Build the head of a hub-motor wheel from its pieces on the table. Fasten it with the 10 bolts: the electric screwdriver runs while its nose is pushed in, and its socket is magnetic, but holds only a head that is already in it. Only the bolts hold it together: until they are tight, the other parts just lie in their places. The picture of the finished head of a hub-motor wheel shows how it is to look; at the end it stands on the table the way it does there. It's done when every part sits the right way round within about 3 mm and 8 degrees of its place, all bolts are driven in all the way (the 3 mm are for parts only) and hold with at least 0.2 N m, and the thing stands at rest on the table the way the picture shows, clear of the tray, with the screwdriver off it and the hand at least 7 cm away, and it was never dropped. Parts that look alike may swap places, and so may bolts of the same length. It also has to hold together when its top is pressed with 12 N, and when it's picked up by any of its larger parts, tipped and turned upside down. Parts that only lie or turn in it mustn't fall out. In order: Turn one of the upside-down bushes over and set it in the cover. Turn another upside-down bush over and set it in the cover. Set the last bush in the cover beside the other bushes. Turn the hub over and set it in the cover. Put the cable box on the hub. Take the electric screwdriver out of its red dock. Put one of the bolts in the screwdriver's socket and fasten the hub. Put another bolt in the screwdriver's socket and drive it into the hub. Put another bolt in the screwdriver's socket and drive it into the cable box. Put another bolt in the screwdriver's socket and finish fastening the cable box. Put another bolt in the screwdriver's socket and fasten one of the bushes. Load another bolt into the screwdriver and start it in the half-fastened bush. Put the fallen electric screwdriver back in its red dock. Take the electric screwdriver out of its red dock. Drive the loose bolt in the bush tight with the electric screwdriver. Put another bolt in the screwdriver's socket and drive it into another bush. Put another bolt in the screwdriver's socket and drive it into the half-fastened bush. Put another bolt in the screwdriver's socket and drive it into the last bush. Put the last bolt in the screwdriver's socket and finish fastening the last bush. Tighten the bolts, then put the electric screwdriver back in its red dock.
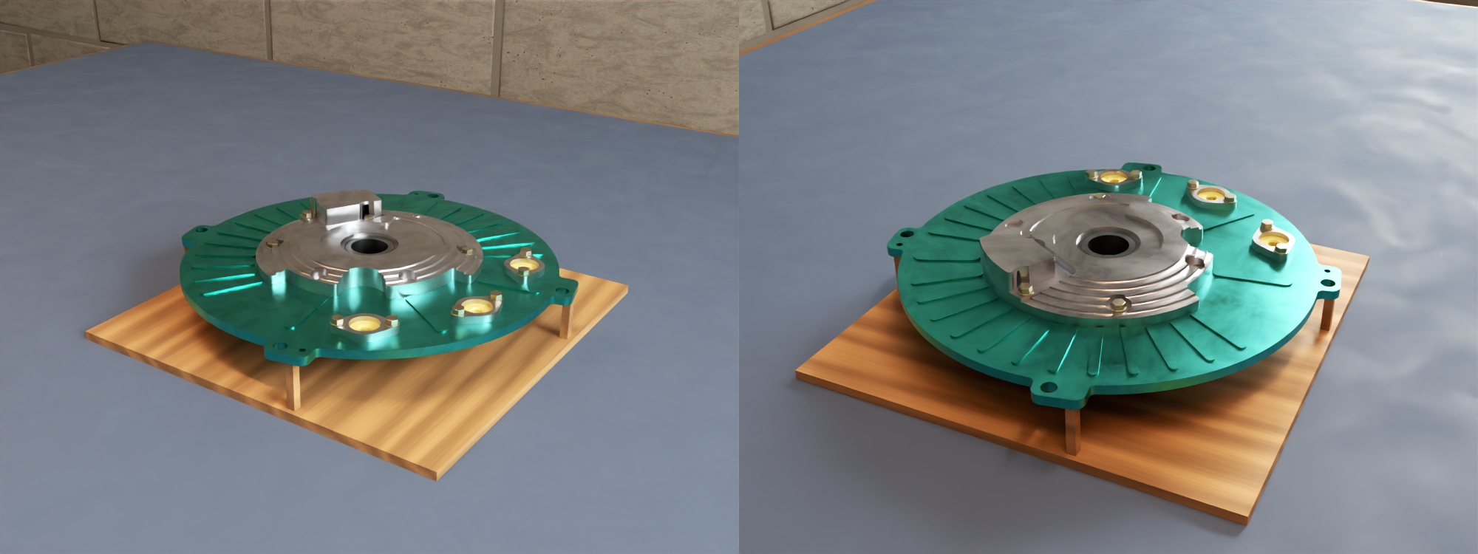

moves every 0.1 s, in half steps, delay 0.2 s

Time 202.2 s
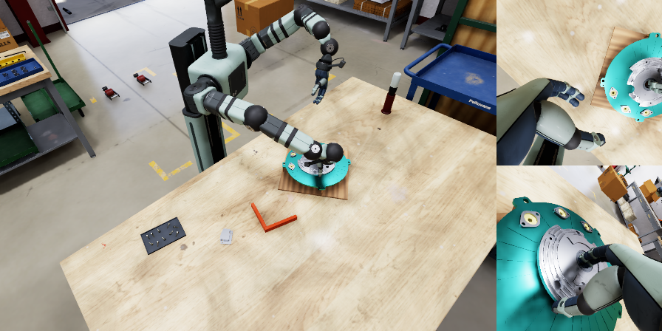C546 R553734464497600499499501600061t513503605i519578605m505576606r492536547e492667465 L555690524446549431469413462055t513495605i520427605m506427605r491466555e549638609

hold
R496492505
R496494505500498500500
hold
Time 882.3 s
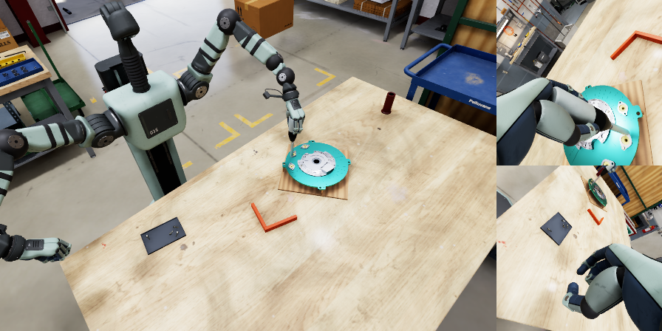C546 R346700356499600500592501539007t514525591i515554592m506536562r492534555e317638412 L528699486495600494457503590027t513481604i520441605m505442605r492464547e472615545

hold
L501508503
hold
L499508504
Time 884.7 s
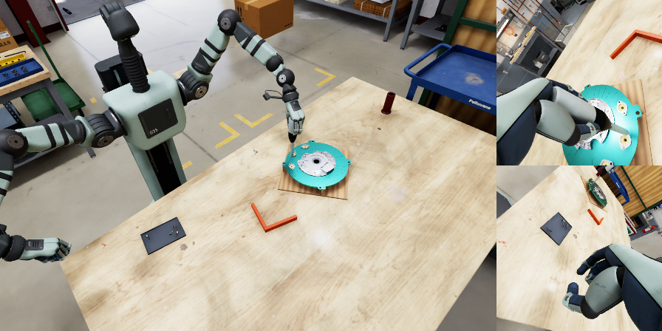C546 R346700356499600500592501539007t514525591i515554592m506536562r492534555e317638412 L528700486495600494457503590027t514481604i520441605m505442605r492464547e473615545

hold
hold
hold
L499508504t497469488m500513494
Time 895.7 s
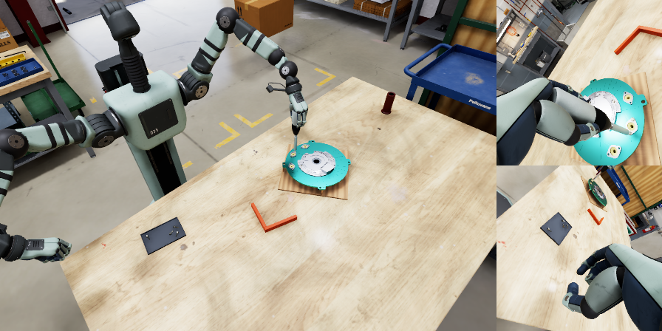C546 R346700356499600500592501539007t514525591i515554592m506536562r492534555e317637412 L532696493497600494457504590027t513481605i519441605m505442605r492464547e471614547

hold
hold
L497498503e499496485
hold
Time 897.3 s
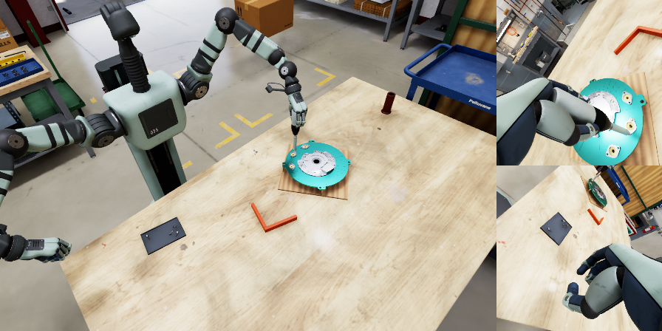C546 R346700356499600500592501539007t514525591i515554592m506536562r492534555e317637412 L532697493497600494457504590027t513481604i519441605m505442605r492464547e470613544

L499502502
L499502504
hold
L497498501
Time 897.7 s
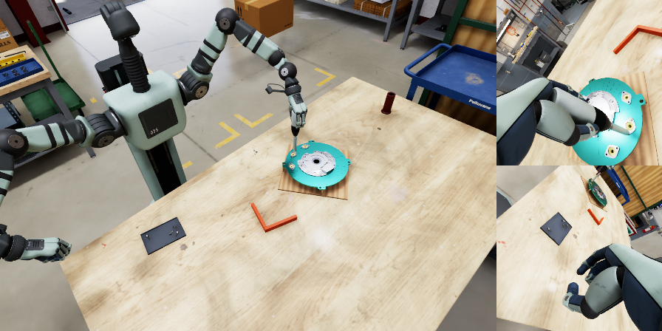C546 R346700356499600500592501539007t514525591i515554592m506536562r492534555e317637412 L532698493497600494457504590027t513481604i519441605m505442605r492464547e470614544

L498498499
L499500502
hold
L501500503
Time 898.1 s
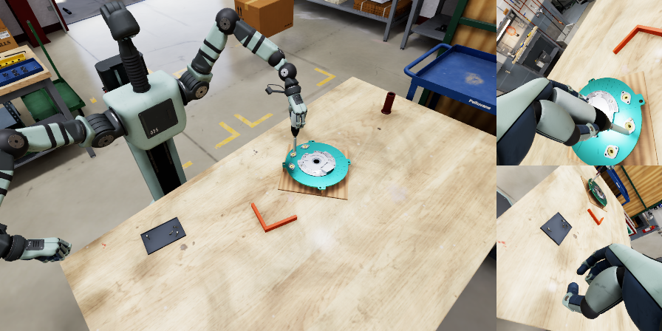C546 R346700356499600500592501539007t514525591i515554592m506536562r492534555e317637412 L531698492497600494457504590027t513481604i519441605m505442605r492464547e471614544

L501502503
L499502504t502471489
hold
L499496502
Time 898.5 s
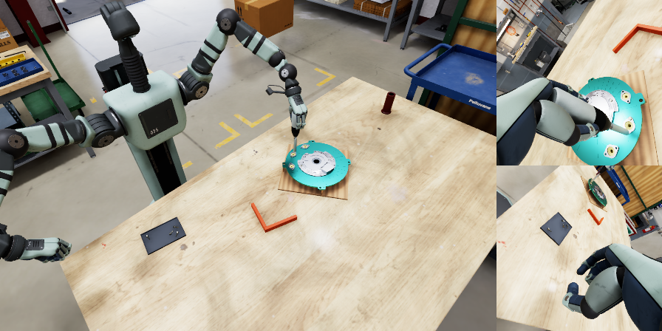C546 R346700356499600500592501539007t514525591i515554592m506536562r492534555e317637412 L532699493497600494457504590027t513481604i519441605m505442605r492464547e471614543

L499496502
hold
hold
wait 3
L499498502
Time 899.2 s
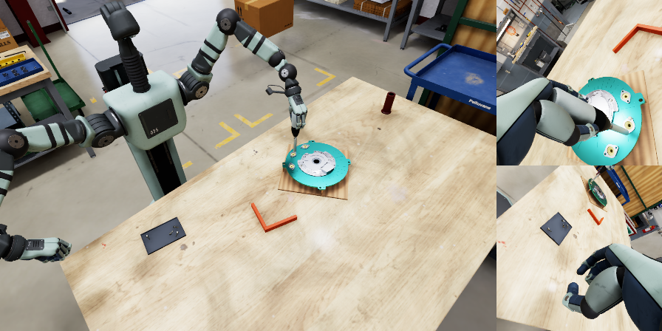C546 R346700356499600500592501539007t514525591i515554592m506536562r492534555e317637412 L532699493497600494457504590027t512481604i519441605m505442605r492464547e471614544

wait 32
L497496503
hold
hold
hold
hold
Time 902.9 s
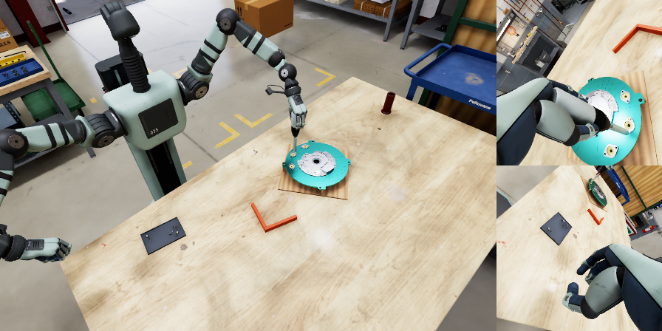C546 R346700356499600500592501539007t514525591i515554592m506536562r492534555e317637412 L531699493497600494457504590027t512481604i519441605m505442605r492464547e471614544

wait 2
L499498502
L499500502
L499502502t503471489
L499498502
hold
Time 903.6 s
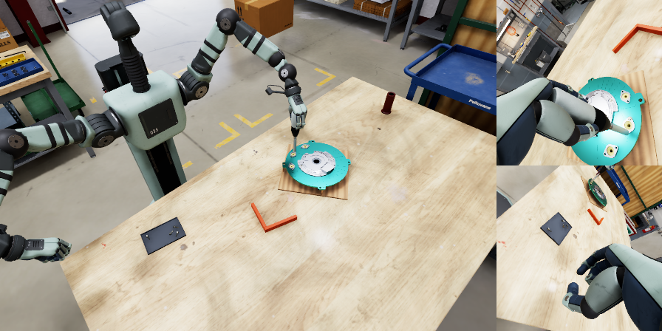C546 R346700356499600500592501539007t514525591i515554592m506536562r492534555e317637412 L531699493497600494457504590027t512481604i519441605m505442605r492464547e471614544

hold
hold
hold
hold
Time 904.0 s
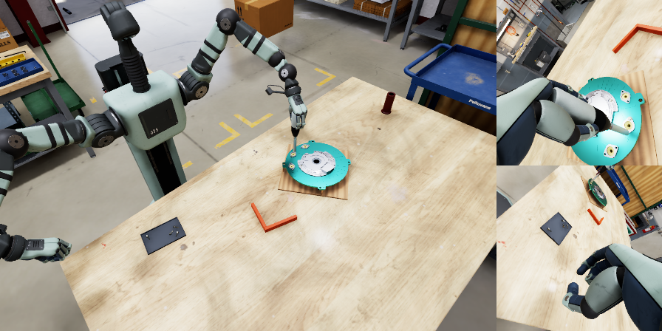C546 R346700356499600500592501539007t514525591i515554592m506536562r492534555e317637412 L532699493497600494457504590027t512481604i519441605m505442605r492464547e471614544

hold
hold
hold
hold
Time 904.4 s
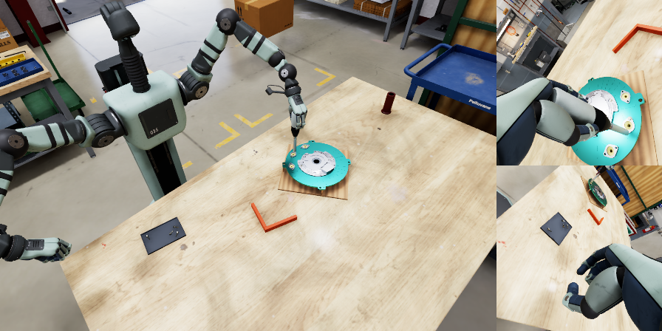C546 R346700356499600500592501539007t514525591i515554592m506536562r492534555e317637412 L532699493497600494457504590027t512481604i519441605m505442605r492464547e471614544

hold
hold
Lm500513495
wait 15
Lt504471489
hold
hold
hold
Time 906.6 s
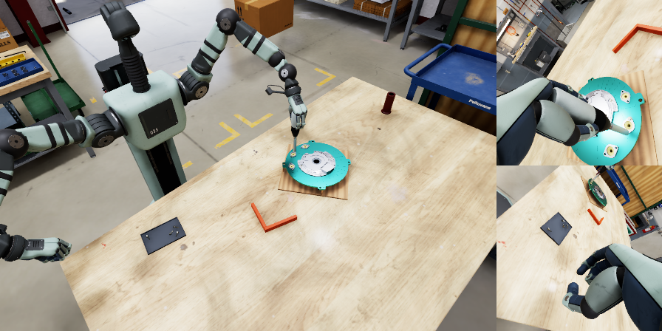C546 R346700356499600500592501539007t514525591i515554592m506536562r492534555e317637412 L532699493497600494457504590027t513481604i519441605m505442605r492464547e471614544

hold
Lt502471489
hold
hold
hold
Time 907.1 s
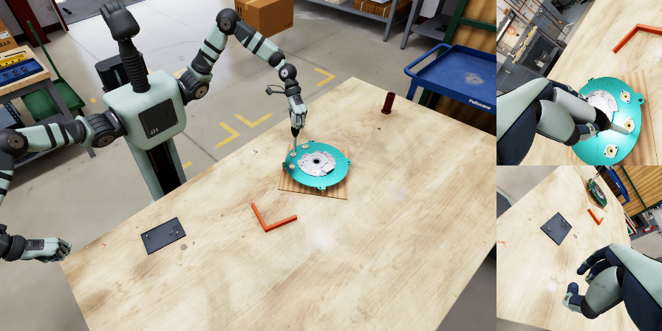C546 R346700356499600500592501539007t514525591i515554592m506536562r492534555e317637412 L532699493497600494457504590027t513481604i519441605m505442605r492464547e471614544

L501496503
L501494503
L501492503
L501492503
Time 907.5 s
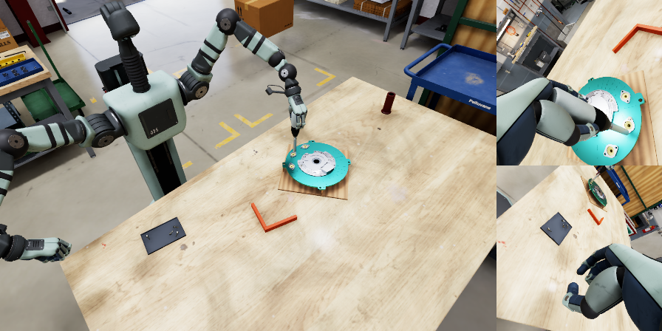C546 R346700356499600500592501539007t514525591i515554592m506536562r492534555e317637412 L532699493497600494457504590027t513481604i519441605m505442605r492464547e471614544

hold
hold
L500498500
hold
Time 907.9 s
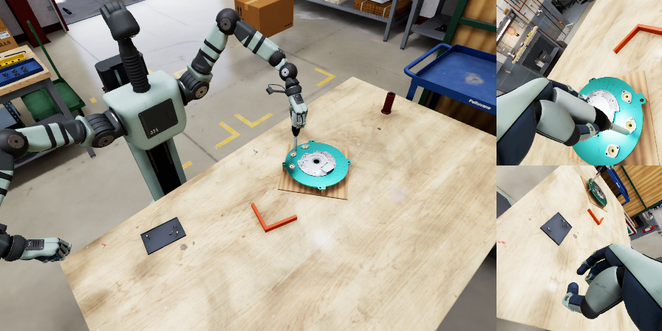C546 R346700356499600500592501539007t514525591i515554592m506536562r492534555e317637412 L532698493497600494457504590027t513481604i519441605m505442605r492464547e471614544

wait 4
L499498504
hold
L497500503
hold
L499500504
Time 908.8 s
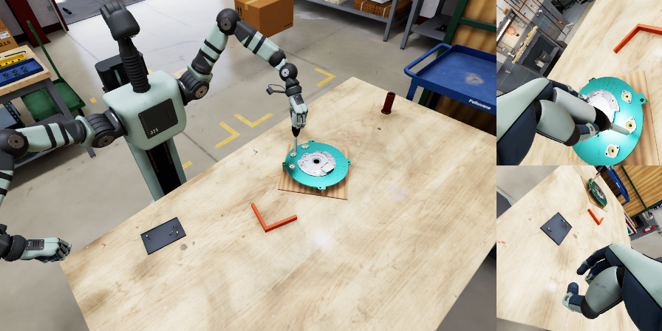C546 R346700356499600500592501539007t514525591i515554592m506536562r492534555e317637412 L532698493497600494457504590027t513481604i519441605m505442605r492464547e471614544

L499500502
L499502502
L499498502
hold
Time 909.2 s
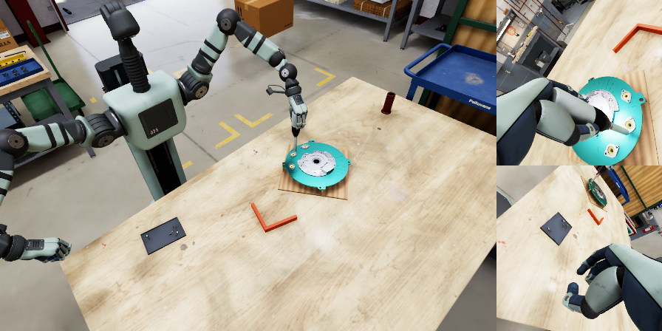C546 R346700356499600500592501539007t514525591i515554592m506536562r492534555e317637412 L532699493497600494457504590027t513481604i519441605m505442605r492464547e471614544

hold
hold
hold
hold
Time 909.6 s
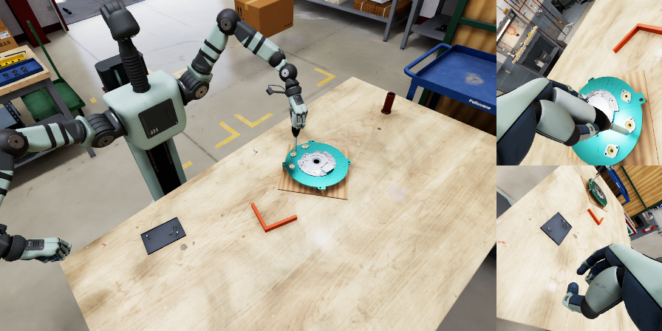C546 R346700356499600500592501539007t514525591i515554592m506536562r492534555e317637412 L532699493497600494457504590027t513481604i519441605m505442605r492464547e471614544

hold
hold
hold
hold
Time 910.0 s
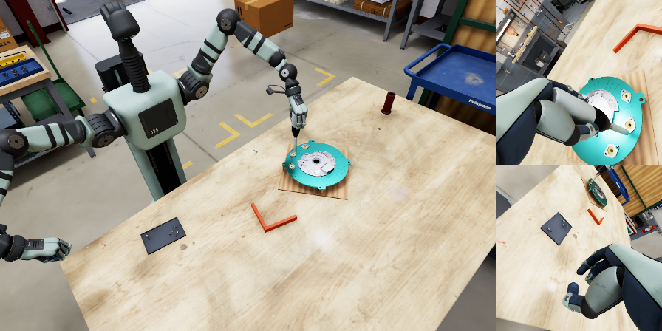C546 R346700356499600500592501539007t514525591i515554592m506536562r492534555e317637412 L532699493497600494457504590027t513481604i519441605m505442605r492464547e471614544

hold
hold
hold
Lt502471489
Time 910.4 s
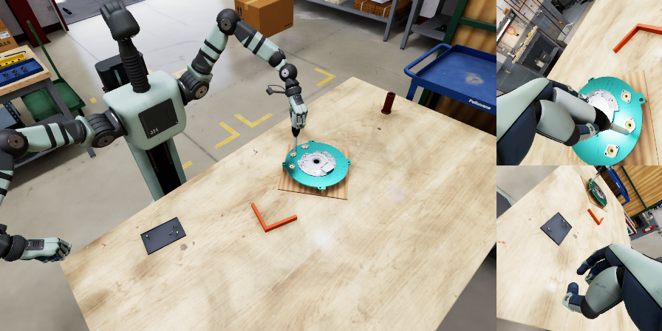C546 R346700356499600500592501539007t514525591i515554592m506536562r492534555e317637412 L532699493497600494457504590027t513481604i519441605m505442605r492464547e471614544

hold
hold
hold
hold
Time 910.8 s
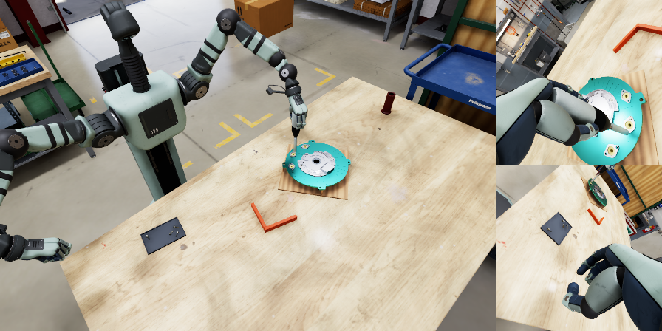C546 R346700356499600500592501539007t514525591i515554592m506536562r492534555e317637412 L532699493497600494457504590027t512481604i519441605m505442605r492464547e471614544

hold
hold
hold
hold
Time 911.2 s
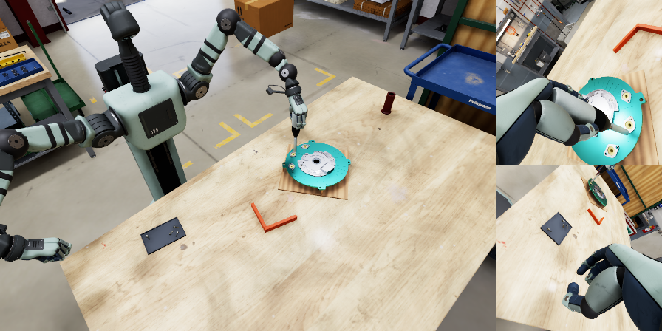C546 R346700356499600500592501539007t514525591i515554592m506536562r492534555e317637412 L532699493497600494457504590027t512481604i519441605m505441605r492464547e471614544

hold
hold
hold
hold
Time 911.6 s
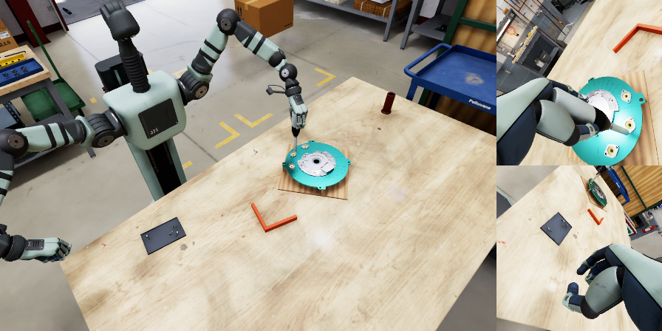C546 R346700356499600500592501539007t514525591i515554592m506536562r492534555e317637412 L532699493497600494457504590027t512481604i519441605m505441605r492464547e471614544

hold
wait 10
L499496502
L499494502
L497494501
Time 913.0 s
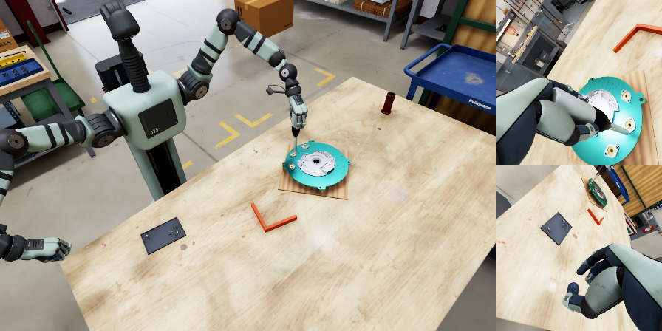C546 R346700356499600500592501539007t514525591i515554592m506536562r492534555e317637412 L532699493497600494457504590027t512481604i519441605m505441605r492464547e471614544

hold
L497496501
L497496501
L497496501
hold
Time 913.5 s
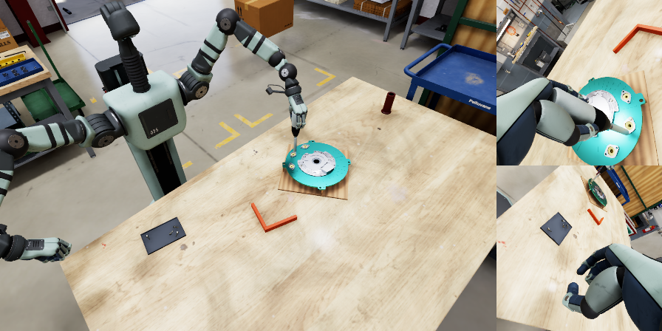C546 R346700356499600500592501539007t514525591i515554592m506536562r492534555e317637412 L532699493497600494457504590027t512481604i519441605m505441605r492464547e471614544

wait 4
L497498503
L497500503
hold
L499500502
L500500500
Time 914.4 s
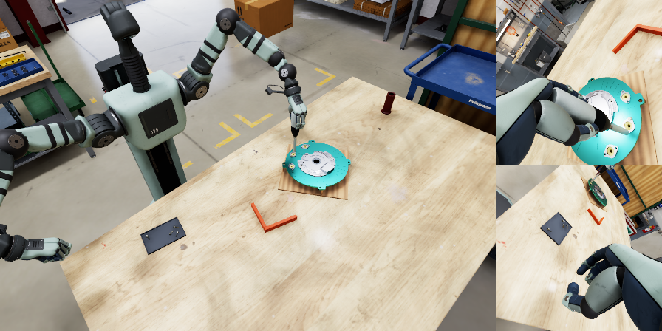C546 R346700356499600500592501539007t514525591i515554592m506536562r492534555e317637412 L531699493497600494457504590027t512481604i519441605m505441605r492464547e471614544

L499498502
Li499514496
hold
hold
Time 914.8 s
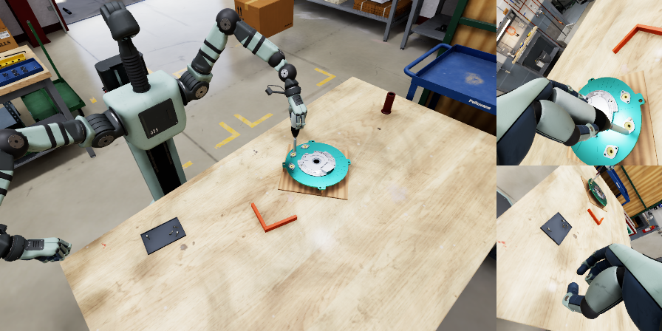C546 R346700356499600500592501539007t514525591i515554592m506536562r492534555e317637412 L531699493497600494457504590027t512481604i519441605m505441605r492464547e471614543

hold
hold
hold
hold
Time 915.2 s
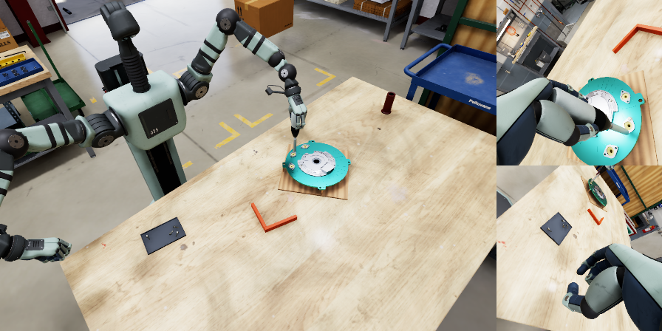C546 R346700356499600500592501539007t514525591i515554592m506536562r492534555e317637412 L531699493497600494457504590027t512481604i520441605m505441605r492464547e471614543

hold
hold
hold
hold
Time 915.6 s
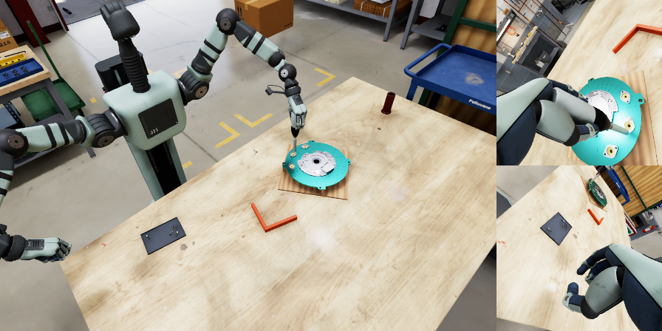C546 R346700356499600500592501539007t514525591i515554592m506536562r492534555e317637412 L531699493497600494457504590027t512481604i520441605m505441605r492464547e471614543

hold
Li498515495
Lt503471489
hold
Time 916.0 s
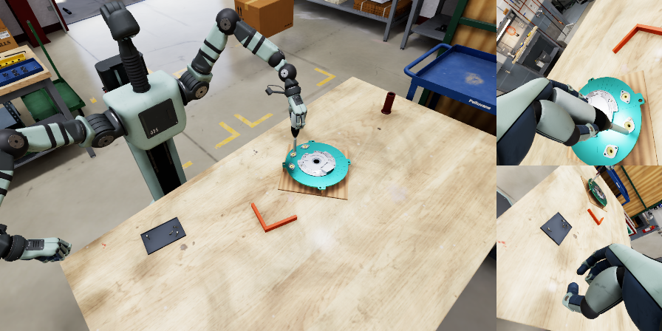C546 R346700356499600500592501539007t514525591i515554592m506536562r492534555e317637412 L531699493497600494457504590027t512481604i520441605m505441605r492464547e471614543

hold
hold
hold
hold
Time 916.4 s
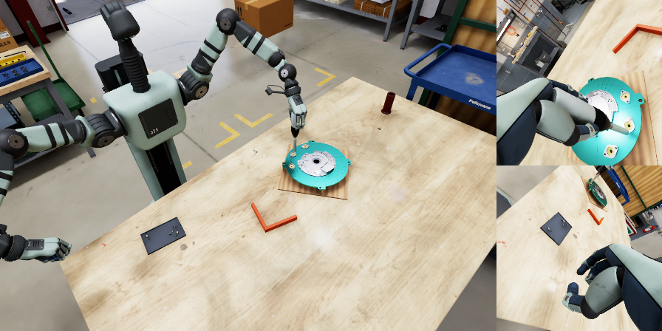C546 R346700356499600500592501539007t514525591i515554592m506536562r492534555e317637412 L531699493497600494457504590027t512481604i520442605m505441605r492464547e471614543

Lt504471489
hold
hold
hold
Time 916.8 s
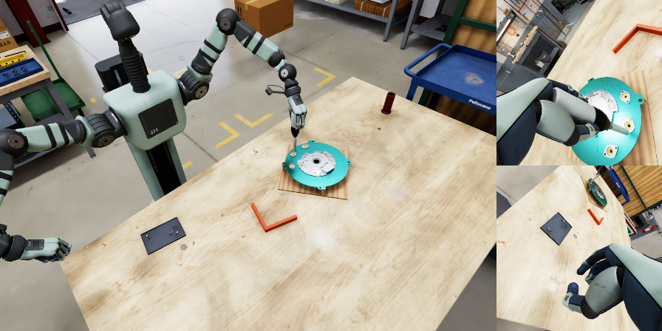C546 R346700356499600500592501539007t514525591i515554592m506536562r492534555e317637412 L531699493497600494457504590027t512481604i520442605m505441605r492464547e471614543

hold
hold
hold
hold
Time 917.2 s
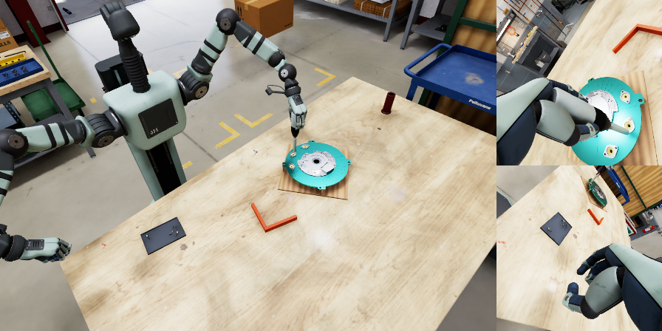C546 R346700356499600500592501539007t514525591i515554592m506536562r492534555e317637412 L531699493497600494457504590027t513481604i520441605m505442605r492464547e471614543

hold
hold
hold
hold
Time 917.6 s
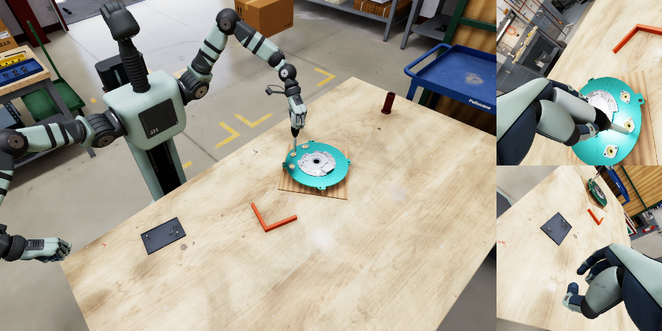C546 R346700356499600500592501539007t514525591i515554592m506536562r492534555e317637412 L531699493497600494457504590027t513481604i520441605m505442605r492464547e471614543

hold
hold
hold
hold
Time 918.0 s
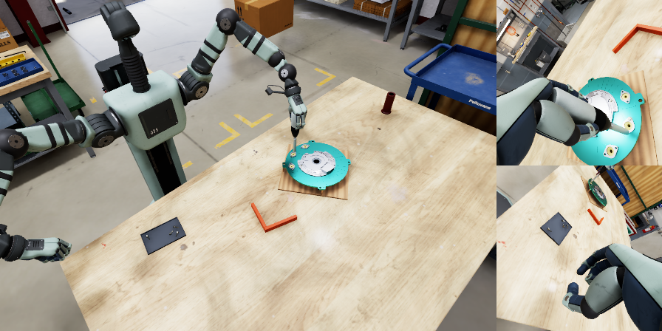C546 R346700356499600500592501539007t514525591i515554592m506536562r492534555e317637412 L531699493497600494457504590027t513481604i520441605m505442605r492464547e471614543

hold
L499496502
hold
L501494503
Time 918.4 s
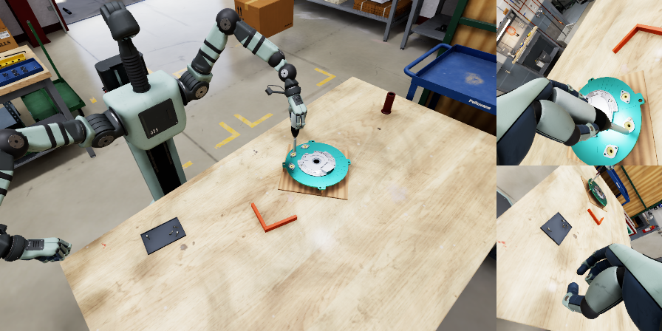C546 R346700356499600500592501539007t514525591i515554592m506536562r492534555e317637412 L531699493497600494457504590027t513481604i520441605m505442605r492464547e471614543

L501492503
L501494503
L501496503
hold
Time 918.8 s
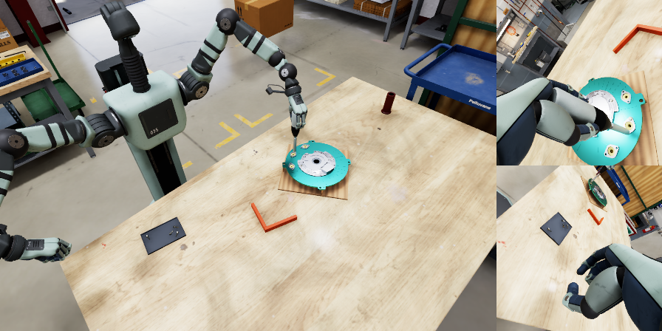C546 R346700356499600500592501539007t514525591i515554592m506536562r492534555e317637412 L532698493497600494457504590027t513481604i520441605m505442605r492464547e471614544

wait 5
L499498502
hold
L499500502
L499500502
L497502501
L497502501
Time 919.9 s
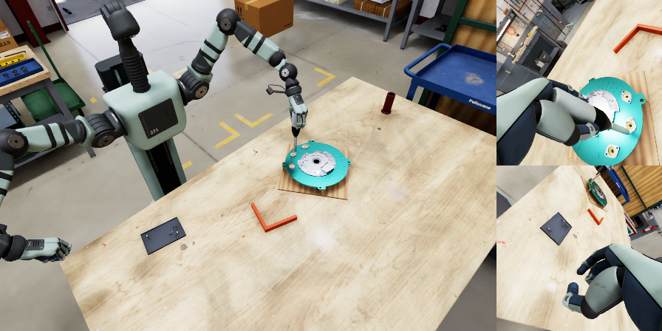C546 R346700356499600500592501539007t514525591i515554592m506536562r492534555e317637412 L532699493497600494457504590027t513481604i520441605m505442605r492464547e471614543

L499496502
hold
hold
hold
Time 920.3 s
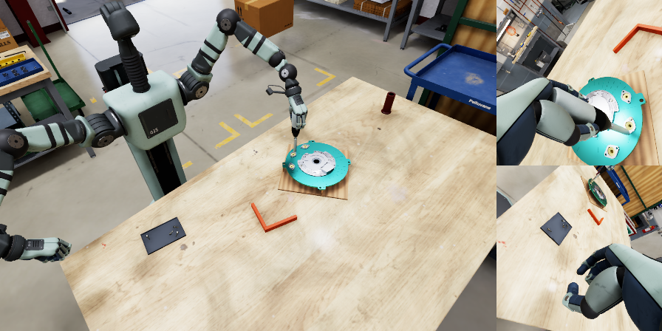C546 R346700356499600500592501539007t514525591i515554592m506536562r492534555e317637412 L532699493497600494457504590027t513481604i520441605m505442605r492464547e471614543

hold
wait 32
L499498504
L498498506
L498496506
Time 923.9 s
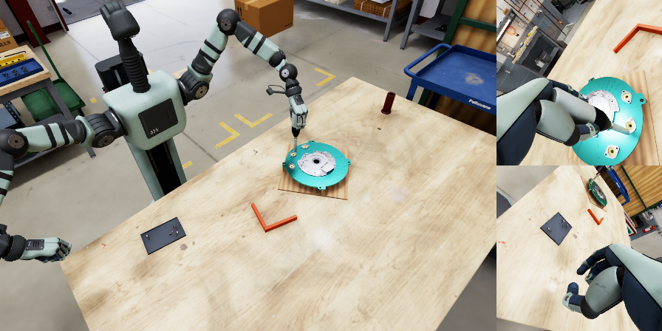C546 R346700356499600500592501539007t514525591i515554592m506536562r492534555e317637412 L532699492497600494457504590027t513481604i520441605m505442605r492464547e471614543

hold
L499496504
hold
hold
hold
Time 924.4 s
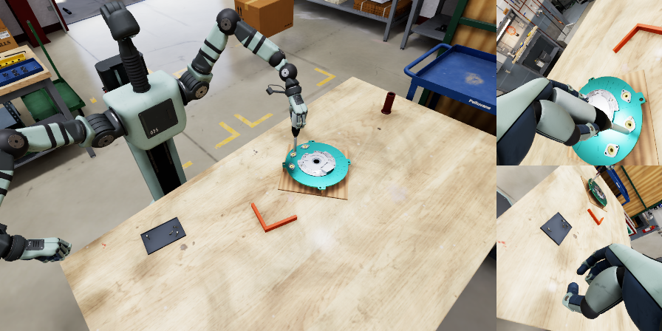C546 R346700356499600500592501539007t514525591i515554592m506536562r492534555e317637412 L532699493497600494457504590027t513481604i520441605m505442605r492464547e471614544

Lt502471489
hold
L499498502
L499500502m501513495
hold
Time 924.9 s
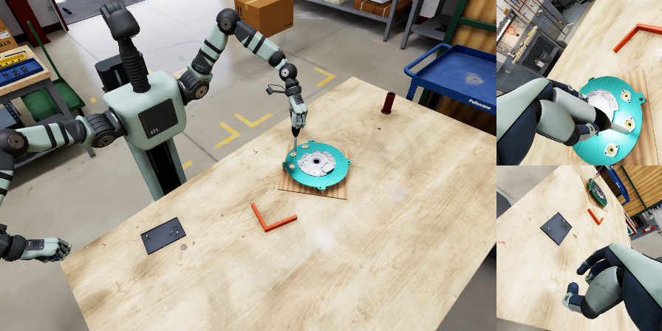C546 R346700356499600500592501539007t514525591i515554592m506536562r492534555e317637412 L532699493497600494457504590027t513481604i520441605m505441605r492464547e471614544

L499498502
Lt503471489i497515495
hold
hold
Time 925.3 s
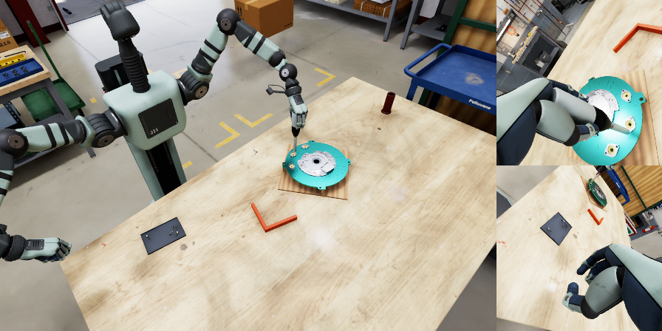C546 R346700356499600500592501539007t514525591i515554592m506536562r492534555e317637412 L532699493497600494457504590027t512481604i520442605m506441605r492464547e471614544

Lt504471489
hold
hold
hold
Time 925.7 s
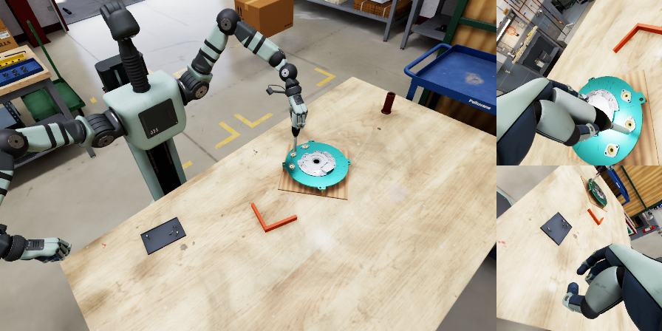C546 R346700356499600500592501539007t514525591i515554592m506536562r492534555e317637412 L532699493497600494457504590027t513481604i519441605m506441605r492464547e471614544

hold
hold
hold
hold
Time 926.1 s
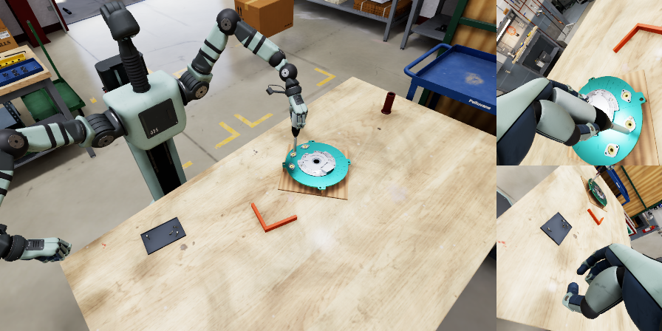C546 R346700356499600500592501539007t514525591i515554592m506536562r492534555e317637412 L532699493497600494457504590027t513481604i519441605m506441605r492464547e471614544

hold
hold
Lm499513495
hold
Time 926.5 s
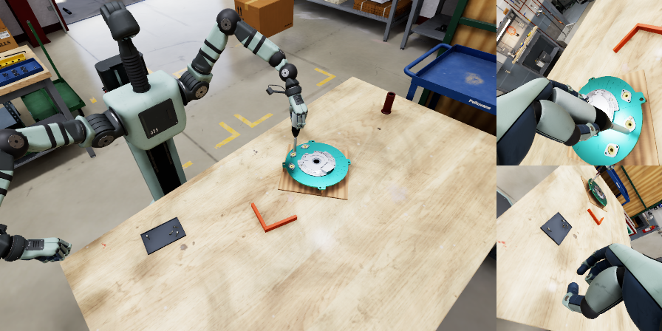C546 R346700356499600500592501539007t514525591i515554592m506536562r492534555e317637412 L532699493497600494457504590027t513481604i519441605m506441605r492464547e471614544

hold
hold
hold
hold
